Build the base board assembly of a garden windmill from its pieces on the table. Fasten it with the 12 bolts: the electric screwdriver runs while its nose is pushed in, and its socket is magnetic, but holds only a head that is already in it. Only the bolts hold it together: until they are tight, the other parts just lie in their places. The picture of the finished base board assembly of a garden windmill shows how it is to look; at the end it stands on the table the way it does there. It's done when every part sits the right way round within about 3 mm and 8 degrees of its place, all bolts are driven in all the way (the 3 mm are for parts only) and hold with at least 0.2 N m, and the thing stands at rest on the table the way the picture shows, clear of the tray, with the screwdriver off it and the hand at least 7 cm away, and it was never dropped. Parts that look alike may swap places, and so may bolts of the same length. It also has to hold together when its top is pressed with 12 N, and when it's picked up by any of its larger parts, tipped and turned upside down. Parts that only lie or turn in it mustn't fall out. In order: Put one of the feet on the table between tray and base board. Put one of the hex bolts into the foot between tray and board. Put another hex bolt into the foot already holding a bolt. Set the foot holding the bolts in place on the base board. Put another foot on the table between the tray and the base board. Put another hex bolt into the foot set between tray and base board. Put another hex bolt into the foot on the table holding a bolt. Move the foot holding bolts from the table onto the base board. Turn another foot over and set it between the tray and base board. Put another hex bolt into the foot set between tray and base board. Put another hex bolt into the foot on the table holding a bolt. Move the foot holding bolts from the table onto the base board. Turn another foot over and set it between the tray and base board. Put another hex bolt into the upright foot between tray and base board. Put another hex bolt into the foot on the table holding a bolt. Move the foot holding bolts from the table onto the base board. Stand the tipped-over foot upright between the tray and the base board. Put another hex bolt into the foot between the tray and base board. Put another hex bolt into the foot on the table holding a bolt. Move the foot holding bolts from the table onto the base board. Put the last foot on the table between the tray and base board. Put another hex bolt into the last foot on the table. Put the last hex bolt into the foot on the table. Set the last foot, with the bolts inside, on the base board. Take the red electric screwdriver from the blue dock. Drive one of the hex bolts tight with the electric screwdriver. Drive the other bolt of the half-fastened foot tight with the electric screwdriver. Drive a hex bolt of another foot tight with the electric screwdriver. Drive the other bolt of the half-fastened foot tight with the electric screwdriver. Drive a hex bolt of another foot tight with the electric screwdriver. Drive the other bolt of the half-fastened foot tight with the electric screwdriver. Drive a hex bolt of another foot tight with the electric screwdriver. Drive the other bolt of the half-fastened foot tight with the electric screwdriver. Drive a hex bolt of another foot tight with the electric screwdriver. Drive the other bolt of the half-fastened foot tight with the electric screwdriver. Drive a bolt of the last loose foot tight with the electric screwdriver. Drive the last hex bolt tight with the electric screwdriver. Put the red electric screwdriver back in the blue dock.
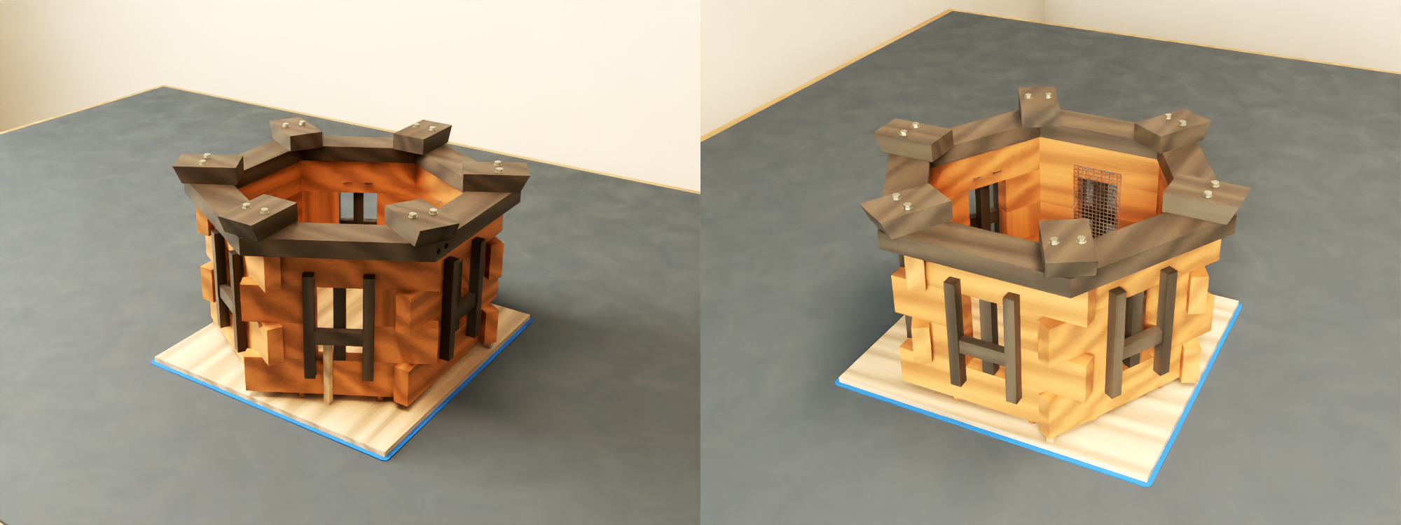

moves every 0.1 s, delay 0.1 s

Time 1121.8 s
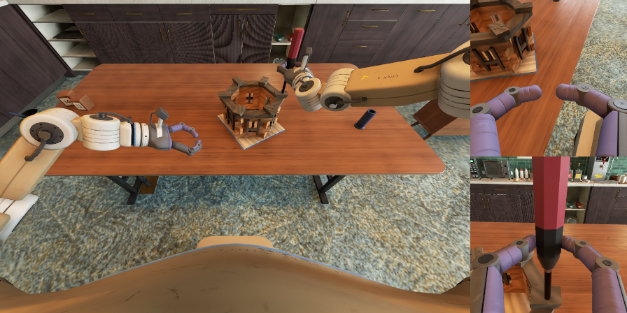C555 R554570405500510599600499500023t500480645i500519646e591528303 L473593333578552535541500409015t500516630i500485630e384576271 E500555

R501503498
hold
R501503498
R501503498
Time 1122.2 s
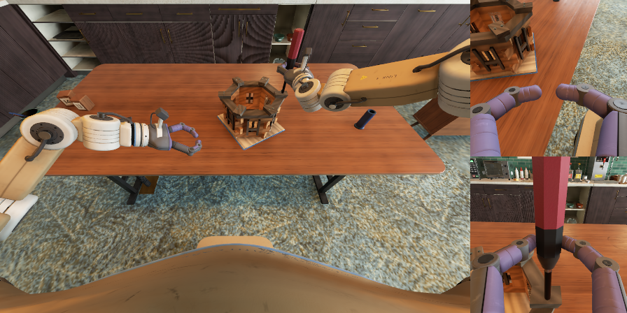C555 R554570405500510599600499500023t500480645i500519646e591527303 L473593333578552535541500409015t500516630i500485630e384576271 E500555

R501504498
hold
hold
R501504499
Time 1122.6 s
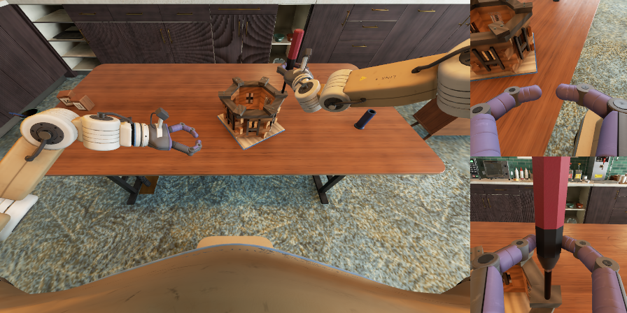C555 R554570405500510599600499500023t500480645i500519646e590527303 L473593333578552535541500409015t500516630i500485630e384576271 E500555

hold
R501503498499500500500
hold
R501504498
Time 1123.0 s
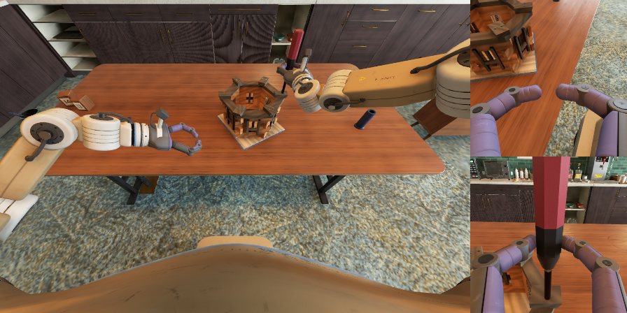C555 R554571405500510599600499500023t500480645i500519646e590528303 L473593333578552535541500409015t500516630i500485630e384576271 E500555

hold
hold
hold
R501504498
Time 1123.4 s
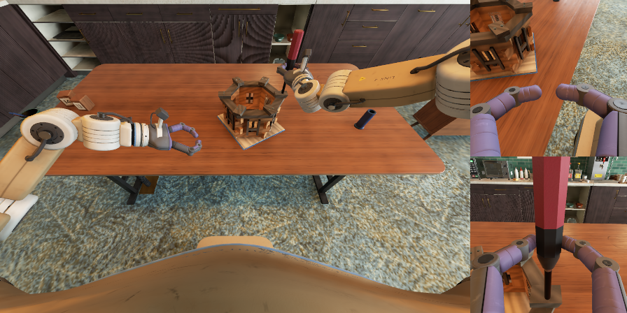C555 R554571405500510599600499500023t500480645i500519646e590528304 L473593333578552535541500409015t500516630i500485630e384576271 E500555

hold
R501505498
hold
hold
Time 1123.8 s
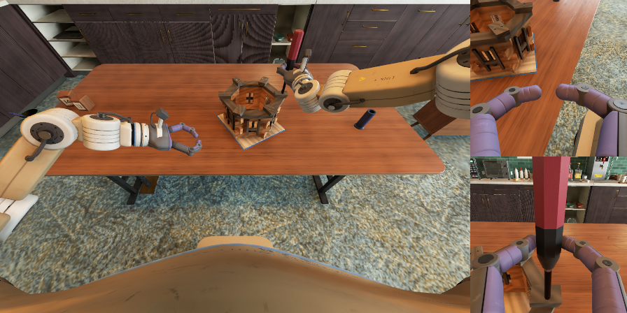C555 R554571406500510599600499500023t500480645i500519646e590528304 L473593333578552535541500409015t500516630i500485630e384576271 E500555

hold
hold
hold
hold
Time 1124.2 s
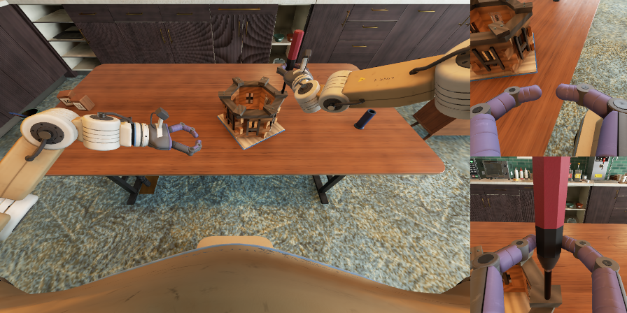C555 R554571406500510599600499500023t500480645i500519646e590528304 L473593333578552535541500409015t500516630i500485630e384576271 E500555

hold
hold
hold
hold
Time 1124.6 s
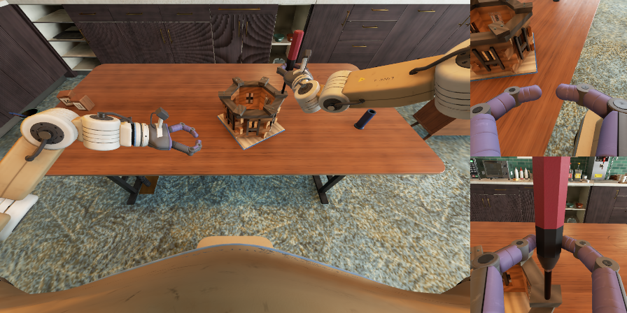C555 R554571406500510599600499500023t500480645i500519646e590528304 L473593333578552535541500409015t500516630i500485630e384576271 E500555

hold
R501505498
hold
hold
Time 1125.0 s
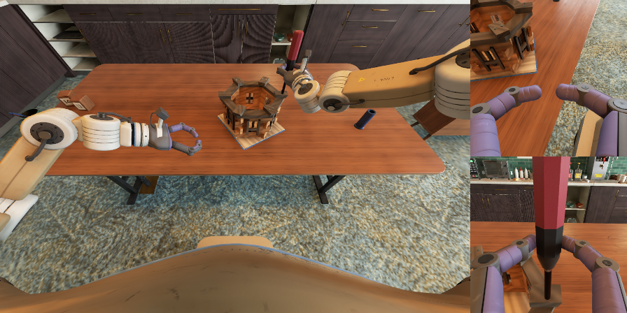C555 R554571406500510599600500500023t500480645i500519646e590528304 L473593333578552535541500409015t500516630i500485630e384576271 E500555

hold
hold
hold
hold
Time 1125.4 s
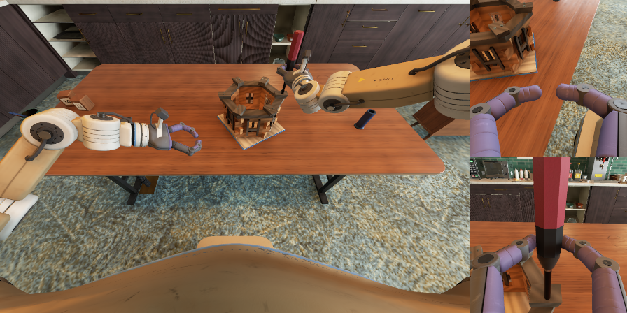C555 R554571406500510599600499500023t500480645i500519646e590528304 L473593333578552535541500409015t500516630i500485630e384576271 E500555

hold
hold
hold
R500505498
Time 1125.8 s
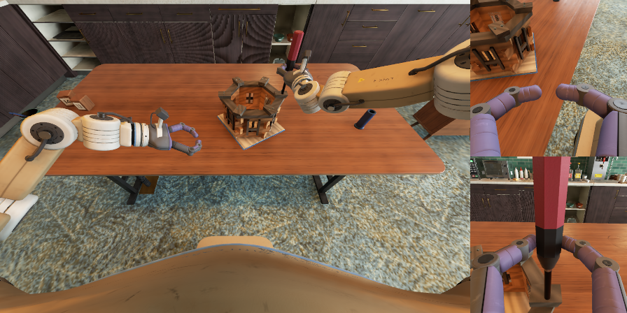C555 R554571406500510599600499500023t500480645i500519646e590528304 L473593333578552535541500409015t500516630i500485630e384576271 E500555

hold
hold
hold
hold
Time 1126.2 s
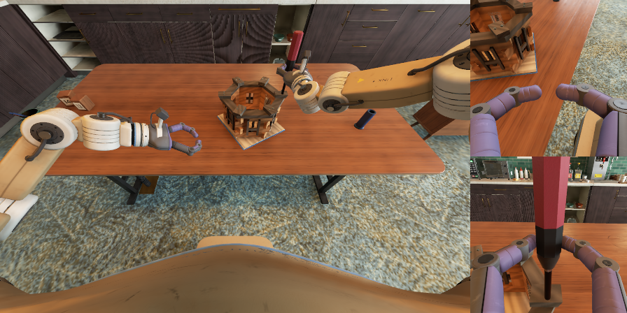C555 R554572406500510599600499500023t500480645i500519646e590528304 L473593333578552535541500409015t500516630i500485630e384576271 E500555

hold
hold
hold
R501505498
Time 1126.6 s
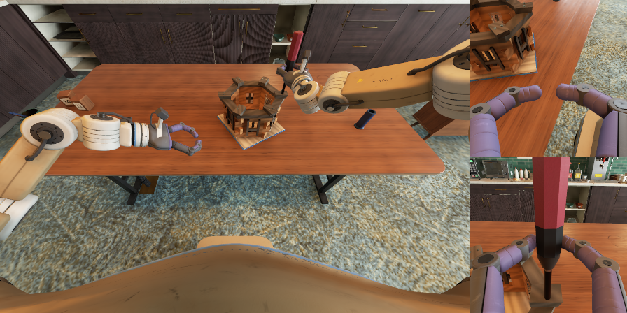C555 R554572406500510599600499500023t500480645i500519646e590528304 L473593333578552535541500409015t500516630i500485630e384576271 E500555

hold
hold
hold
hold
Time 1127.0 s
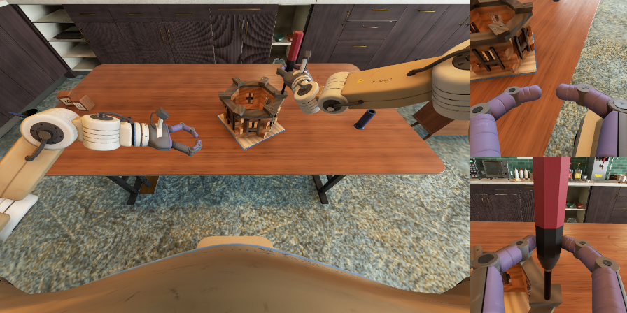C555 R554572406500510599600499500023t500480645i500519646e590529304 L473593333578552535541500409015t500516630i500485630e384576271 E500555

Rt500526488
Rt500521492i500458476
Ri500457475
Rt500524489i500460478
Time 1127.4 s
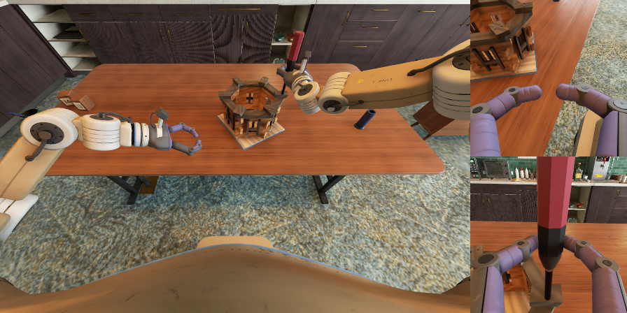C555 R554572406500510599600499500023t500481645i500520646e590529304 L473593333578552535541500409015t500516630i500485630e384576271 E500555

Rt500526488i500462480
R500505497t500527487i500463480
hold
hold
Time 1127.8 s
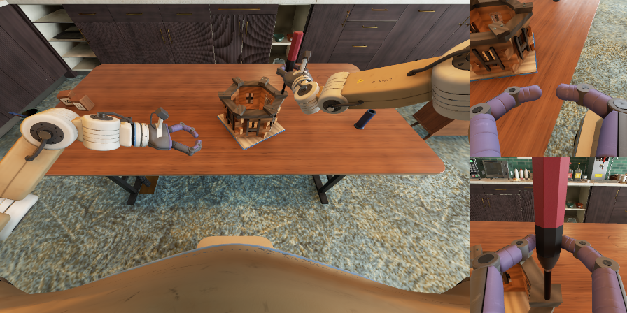C555 R554572406500510599600500500023t500480646i500519646e590529304 L473593333578552535541500409015t500516630i500485630e384576271 E500555

hold
hold
hold
R501503498
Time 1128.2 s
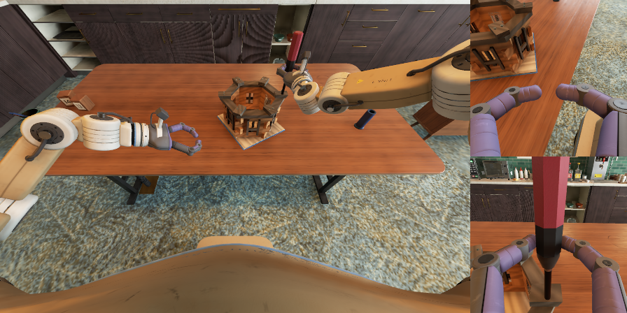C555 R554572406500510599600499500023t500480646i500519646e590529304 L473593333578552535541500409015t500516630i500485630e384576271 E500555

R501499498
R500494498e505502499
R500488499
R501484502
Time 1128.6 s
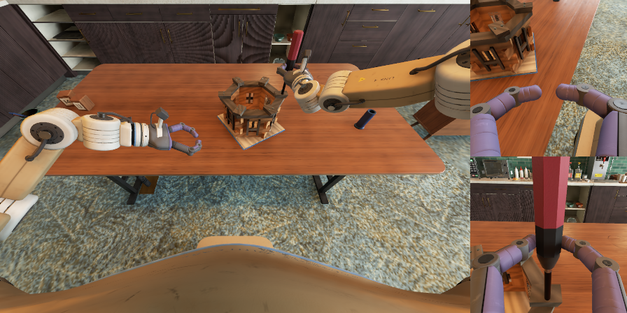C555 R554571405500511599600499500023t500480646i500519646e592528303 L473593333578552535541500409015t500516630i500485630e384576270 E500555

R501479507
R501484509501500500500
R500489509502500500500
R499495507
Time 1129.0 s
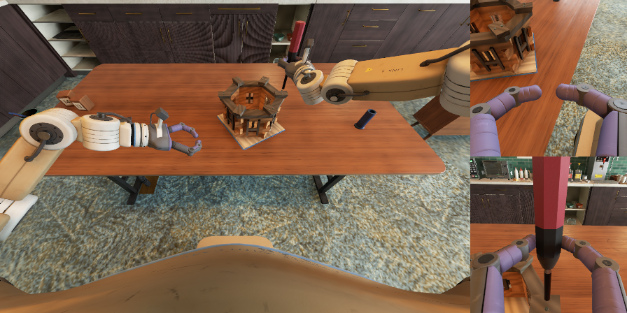C555 R554565409500510599600499500023t500480646i500519646e590527303 L473593333578552535541500409015t500516630i500485630e384576270 E500555

hold
hold
hold
hold
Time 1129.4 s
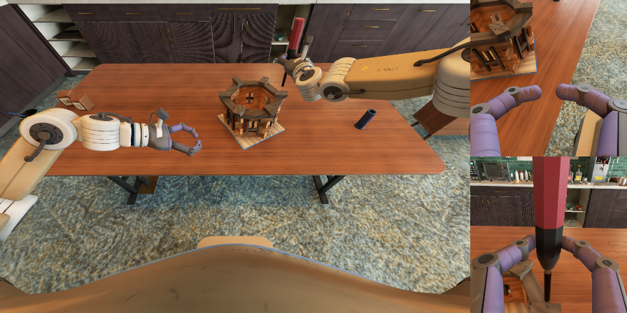C555 R553565410500510600600499500023t500480646i500519646e590527303 L473593333578552535541500409015t500516630i500485630e384576270 E500555

hold
hold
hold
hold
